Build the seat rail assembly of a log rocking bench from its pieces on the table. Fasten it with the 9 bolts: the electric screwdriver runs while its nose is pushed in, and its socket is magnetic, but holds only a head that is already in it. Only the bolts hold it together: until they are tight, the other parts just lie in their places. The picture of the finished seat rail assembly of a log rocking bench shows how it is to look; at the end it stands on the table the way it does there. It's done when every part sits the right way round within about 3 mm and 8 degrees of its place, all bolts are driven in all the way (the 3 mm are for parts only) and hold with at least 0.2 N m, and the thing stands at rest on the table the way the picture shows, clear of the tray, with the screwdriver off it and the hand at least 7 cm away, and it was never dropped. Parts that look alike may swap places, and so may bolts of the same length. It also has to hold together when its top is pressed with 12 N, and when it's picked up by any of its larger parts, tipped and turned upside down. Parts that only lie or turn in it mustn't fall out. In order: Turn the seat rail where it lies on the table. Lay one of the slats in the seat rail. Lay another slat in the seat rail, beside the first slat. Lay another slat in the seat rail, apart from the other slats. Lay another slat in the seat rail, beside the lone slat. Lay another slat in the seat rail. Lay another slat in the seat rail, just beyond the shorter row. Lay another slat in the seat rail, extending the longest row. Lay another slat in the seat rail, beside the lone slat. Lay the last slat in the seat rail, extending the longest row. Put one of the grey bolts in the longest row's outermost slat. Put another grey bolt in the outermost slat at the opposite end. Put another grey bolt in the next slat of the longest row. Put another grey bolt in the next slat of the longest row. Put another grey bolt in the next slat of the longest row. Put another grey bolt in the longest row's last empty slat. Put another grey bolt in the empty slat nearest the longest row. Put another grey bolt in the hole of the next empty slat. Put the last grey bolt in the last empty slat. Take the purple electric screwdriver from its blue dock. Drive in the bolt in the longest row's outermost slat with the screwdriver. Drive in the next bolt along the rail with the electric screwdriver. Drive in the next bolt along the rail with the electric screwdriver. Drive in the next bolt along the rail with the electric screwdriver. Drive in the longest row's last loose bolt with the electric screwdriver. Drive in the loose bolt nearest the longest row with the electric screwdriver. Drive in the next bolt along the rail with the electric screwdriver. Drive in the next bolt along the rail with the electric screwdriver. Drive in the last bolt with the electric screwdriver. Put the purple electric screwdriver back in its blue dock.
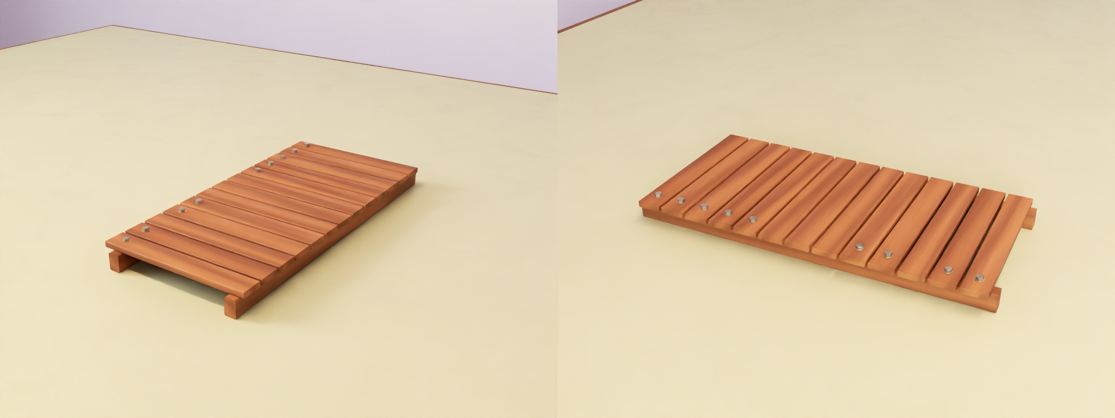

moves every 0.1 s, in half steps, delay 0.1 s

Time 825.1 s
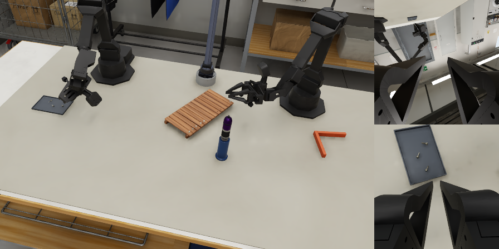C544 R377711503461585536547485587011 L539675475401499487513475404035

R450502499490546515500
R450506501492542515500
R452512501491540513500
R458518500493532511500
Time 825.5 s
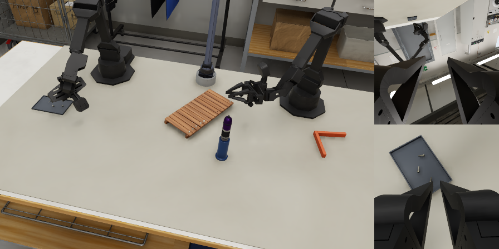C544 R370713504465584542568493573011 L539675475401499487513475404035

R466522500493526509500
R478524498495516507500
R488520497496508504500
R494514497
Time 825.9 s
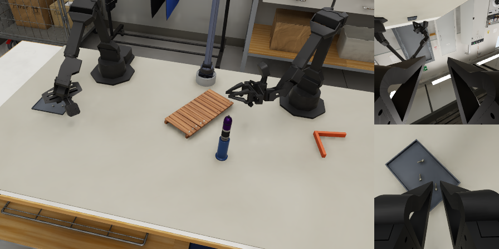C544 R367717505467583544576496564011 L539675475401499487513475404035

hold
hold
R496498500
hold
hold
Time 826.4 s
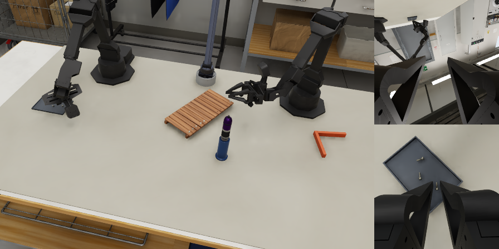C544 R367719505467583544577497564011 L539675475401499487513475404035

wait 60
R496496498
R496500498
R494504499
R494510501500500502500
R494514503
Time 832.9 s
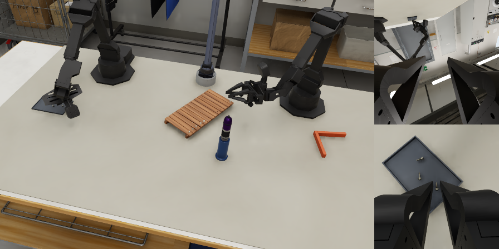C544 R366720505467583544577497564011 L539675475401499487513475404035

R496516500
R496514498
R496512498
R496508500
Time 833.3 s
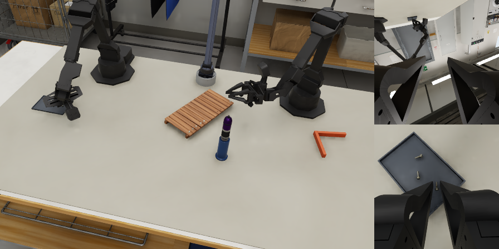C544 R366722505466583545577496564011 L539675475401499487513475404035

R496508502500498500500
R496506502
hold
R496502500500500500500
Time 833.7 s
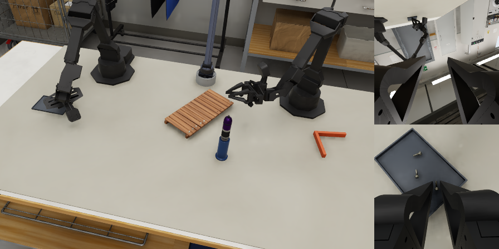C544 R366724506466583545576496565011 L539675475401499487513475404035

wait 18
R496500500500500500489
hold
hold
hold
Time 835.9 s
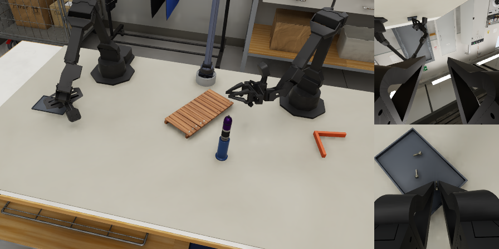C544 R366724506466583545576496565006 L539675475401499487513475404035

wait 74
R496496498
R495482494496500502500
R497464490494500503500
R503450488492500501500
R515438486490498499500
R539434486487496495500
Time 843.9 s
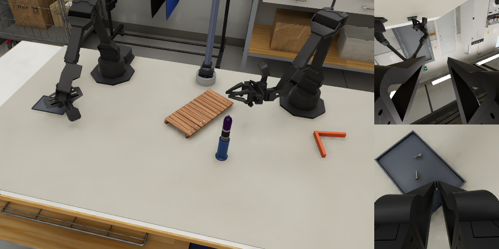C544 R366722506466582545576496565006 L539675475401499487513475404035

R563438487487492491500
R591446489484490486500
R610454491484488482500
R620458492482488480500
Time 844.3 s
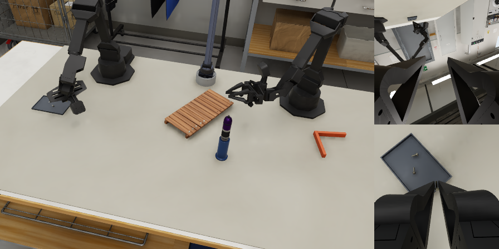C544 R377714504470587539573495568006 L539675475401499487513475404035

R624462493482488478500
R624464493481488476500
R626466491479488476500
R628464489479488476500
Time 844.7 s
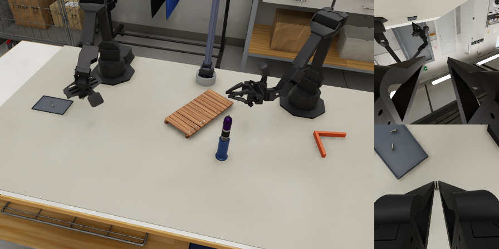C544 R396710503479593531568491573006 L539675475401499487513475404035

R631462486477486476500
R635460488477486474500
R635460488477486474500
R634460490479488474500
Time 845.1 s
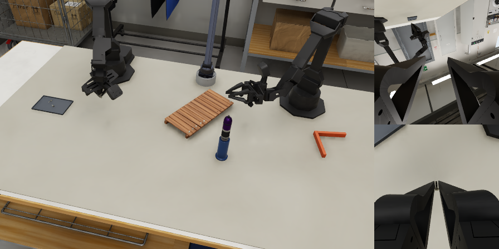C544 R417706502489597521561490579006 L539675475401499487513475404035

R632462488479488474500
R633468486481488474500
R635472486481488474500
R637474488481488474500
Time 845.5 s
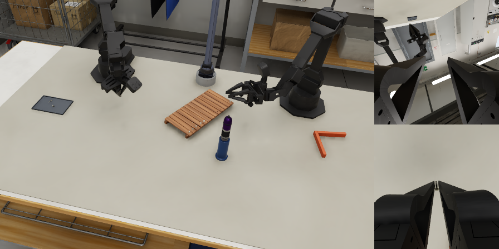C544 R438703502500599513554488584006 L539675475401499487513475404035

R638476490481488474500
R636480492481488474500
R636484490483488474500
R636488490483488474500
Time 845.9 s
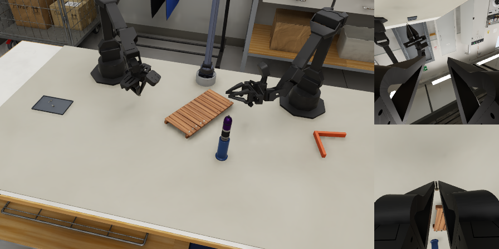C544 R459701501513599505546489588006 L539675475401499487513475404035

R638490490483488474500
R640488490481488474500
R640488490481488472500
R642490491481488472500
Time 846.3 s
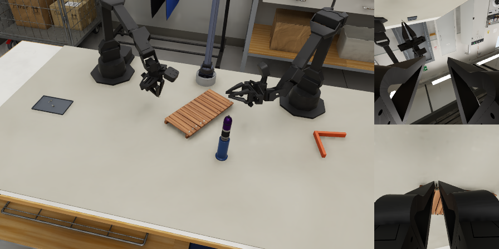C544 R480701501525597499539491592006 L539675475401499487513475404035

R640492493483488472500
R638492496483488474500
R636492496483488474500
R632492494481488472500
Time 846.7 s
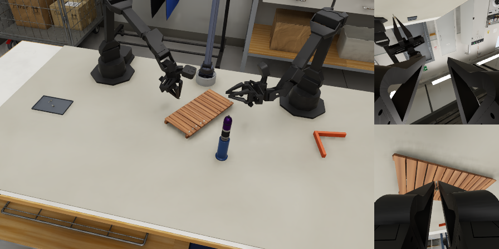C544 R501702500538592493531494595006 L539675475401499487513475404035

R632494492481488472500
R634496494481488472500
R634498494483488474500
R626502495483490474500
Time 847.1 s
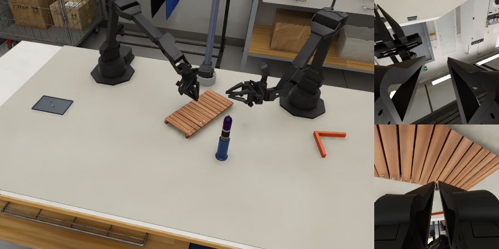C544 R518704500549587489525499597006 L539675475401499487513475404035

R610506495486492477500
R586508491488494481500
R561510492492496485500
R536512494495498490500
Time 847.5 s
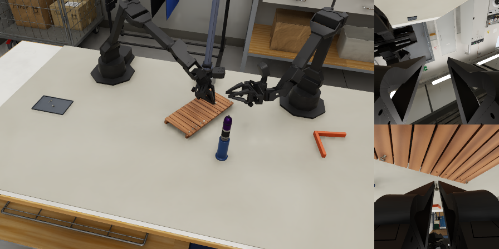C544 R536708500559580486519503598006 L539675475401499487513475404035

R520510496497500494500
R512500497
hold
hold
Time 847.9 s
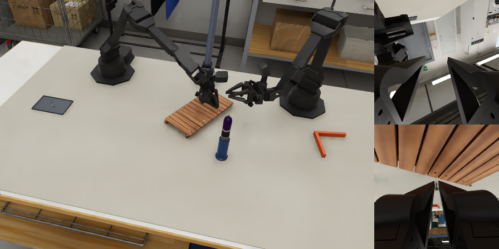C544 R538712499560579486519504598006 L539675475401499487513475404035

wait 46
R506486497
R502488498
R500490496
R497492494500502496500
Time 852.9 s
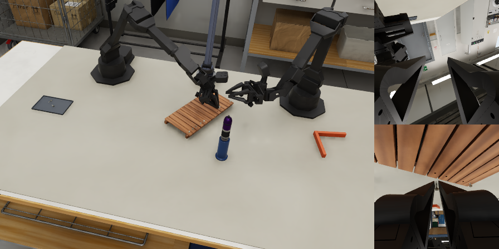C544 R538712499560578486518504598006 L539675475401499487513475404035

R495492494502502496500
R495494492
R495498492
R497500494
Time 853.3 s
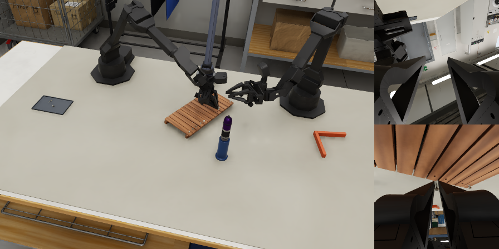C544 R538713499561578487518503598006 L539675475401499487513475404035

R500502496
R500504496500502498500
R501502494
R501500494500502498500
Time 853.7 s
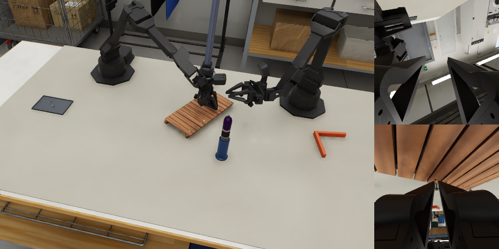C544 R537715499561578487519502598006 L539675475401499487513475404035

R501496494
hold
hold
hold
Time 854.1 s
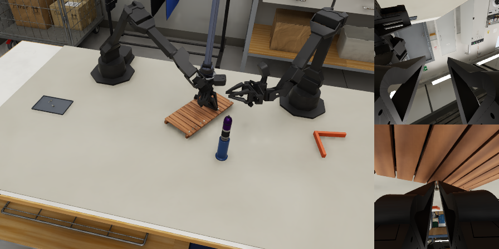C544 R537716499561578487519502598006 L539675475401499487513475404035

hold
hold
hold
hold
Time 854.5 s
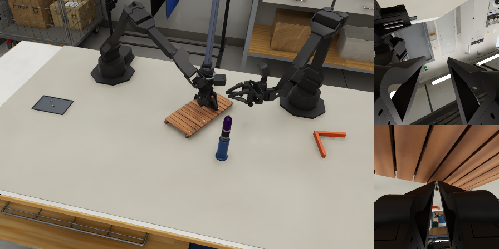C544 R537716499561578487519502598006 L539675475401499487513475404035

hold
hold
hold
hold
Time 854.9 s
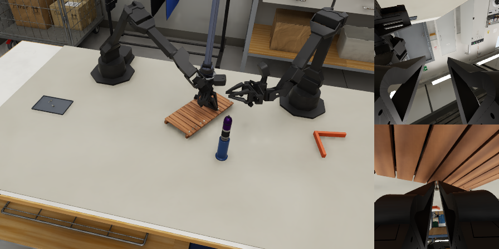C544 R537716499561578487519502598006 L539675475401499487513475404035

hold
hold
hold
hold
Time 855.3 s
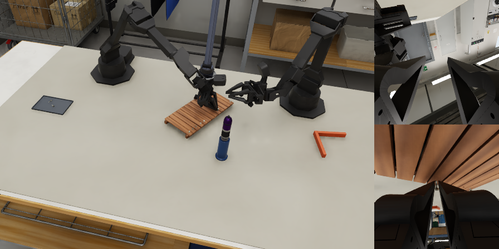C544 R537716499561578487519502598006 L539675475401499487513475404035

hold
hold
hold
hold
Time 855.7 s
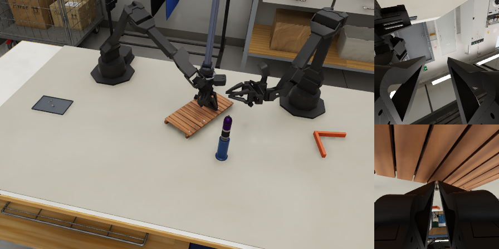C544 R537716499561578487519502598006 L539675475401499487513475404035

hold
hold
hold
hold
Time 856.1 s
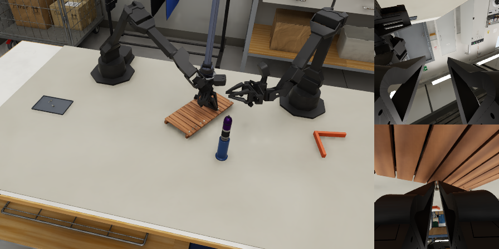C544 R537716499561578487519502598006 L539675475401499487513475404035

hold
hold
hold
hold
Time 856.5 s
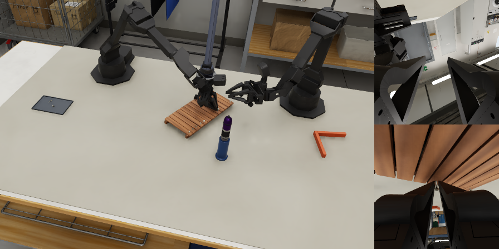C544 R537716499561578487519502598006 L539675475401499487513475404035

hold
hold
hold
hold
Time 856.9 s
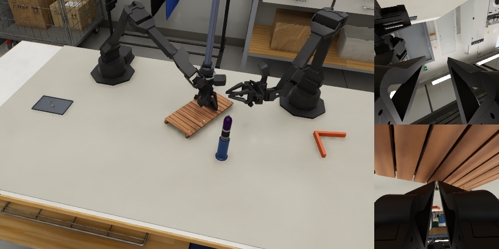C544 R537716499561578487519502598006 L539675475401499487513475404035

hold
hold
hold
hold
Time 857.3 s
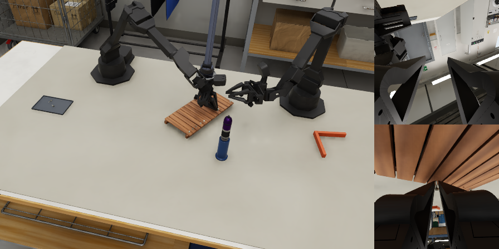C544 R537716499561578487519502598006 L539675475401499487513475404035

hold
hold
hold
hold
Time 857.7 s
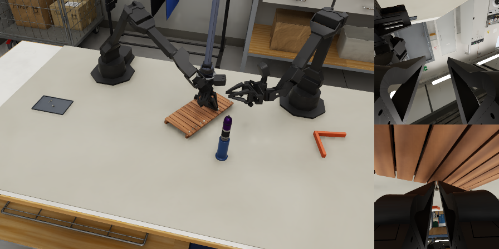C544 R537716499561578487519502598006 L539675475401499487513475404035

hold
hold
hold
hold
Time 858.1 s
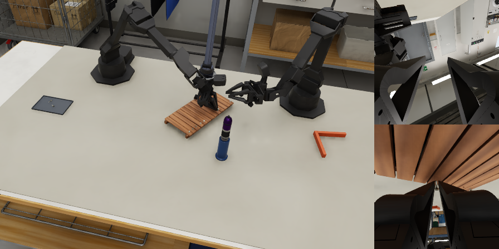C544 R537716499561578487519502598006 L539675475401499487513475404035

hold
hold
hold
hold
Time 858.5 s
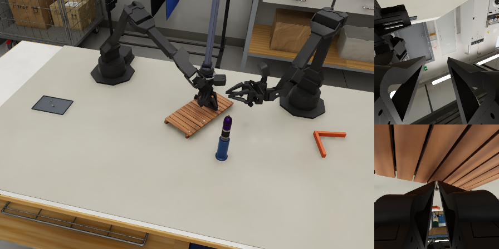C544 R537716499561578487519502598006 L539675475401499487513475404035

hold
R500492496
R504472496498500496500
R508454495495500492500
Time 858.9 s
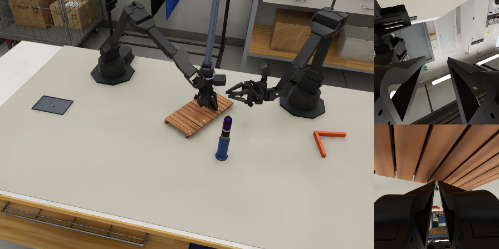C544 R537716499561578487519502598006 L539675475401499487513475404035

R510446495
R509442493
R509438493
R511436491493500491500
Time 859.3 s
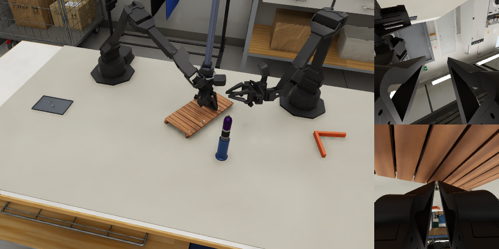C544 R537715500561579487519501598006 L539675475401499487513475404035

hold
R509450491
R505472491495500494500
R501490494498502496500
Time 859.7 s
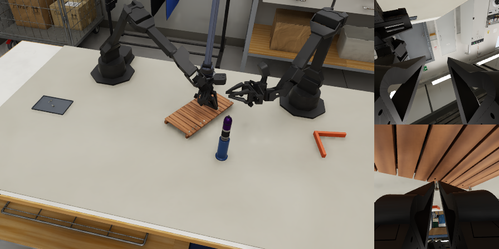C544 R537714499561578487519502598006 L539675475401499487513475404035

R499498494498502498500
R499502494
R499504494
hold
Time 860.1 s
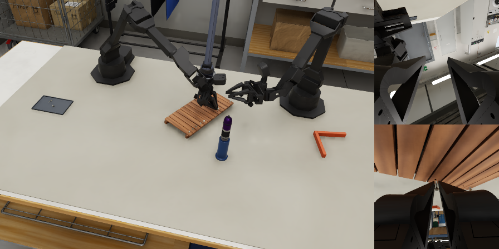C544 R537715499561578486519502598006 L539675475401499487513475404035

hold
hold
R500496496
hold
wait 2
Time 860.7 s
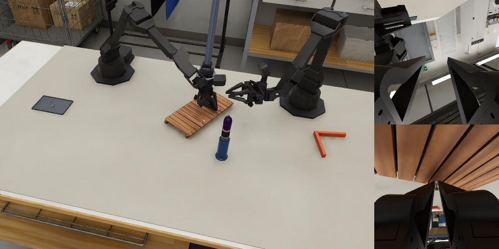C544 R537716499561578486519503598006 L539675475401499487513475404035

hold
hold
hold
hold
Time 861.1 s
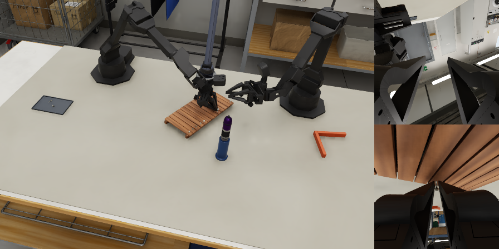C544 R537716499561578486519503598006 L539675475401499487513475404035

hold
hold
hold
hold
hold
